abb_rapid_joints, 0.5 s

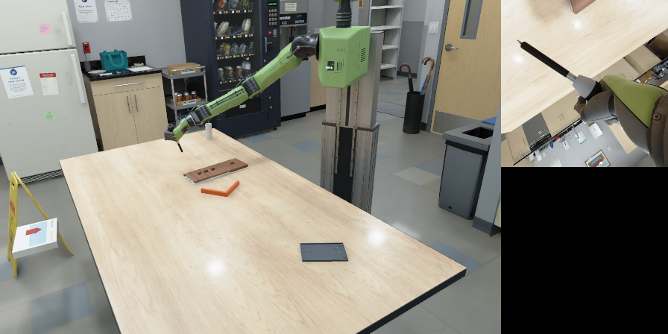R joints 2 53 58 -11 -57, 479 -730 208, 37 -93 -5, 76 34 -56, 0, tips 35 64 102, 20 38 67, 6 37 67, -9 34 60. Torso joints 805. Base. Camera 1699 635 778, -75 -53 -40, -56 83 -4
MoveAbsJ [2.0,53.3,58.2,-10.5,-56.6], vmax, fine, tool0;
g_MoveTo 0.0;
Set_thumb [34.8,64.4,102.1];
Set_index [20.0,37.8,67.4];
Set_middle [5.9,37.1,66.7];
Set_ring [-9.3,34.4,60.4];
Set_torso [804.8];
Set_base [0.0,0.0,0.0];

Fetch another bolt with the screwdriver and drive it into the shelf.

MoveAbsJ [-6.6,54.5,55.5,15.8,-49.9], vmax, fine, tool0;
Set_thumb [34.7,65.2,101.5];
Set_index [20.2,43.9,57.5];
Set_middle [6.1,47.0,58.7];
Set_ring [-10.1,44.5,52.6];
